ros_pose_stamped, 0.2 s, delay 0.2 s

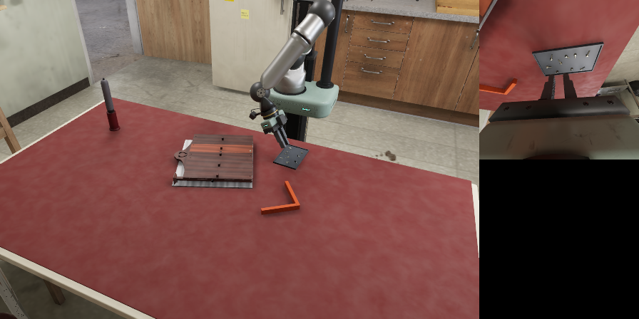R 510 124 828, 8 52 -85, -99 15 0, 16. Base. Camera 1688 443 1616, -75 -32 -58, -40 92 0
pose: {position: {x: 0.5101, y: 0.1235, z: 0.8282}, orientation: {x: -0.627, y: 0.729, z: 0.178, w: 0.209}}
gripper: {position: 0.0161}
base: {forward: 0.0000, left: 0.0000, turn_left: 0.000}

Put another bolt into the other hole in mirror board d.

pose: {position: {x: 0.4925, y: 0.1547, z: 0.8139}, orientation: {x: -0.548, y: 0.733, z: 0.241, w: 0.322}}
gripper: {position: 0.0134}
base: {forward: 0.0000, left: -0.0001, turn_left: 0.000}
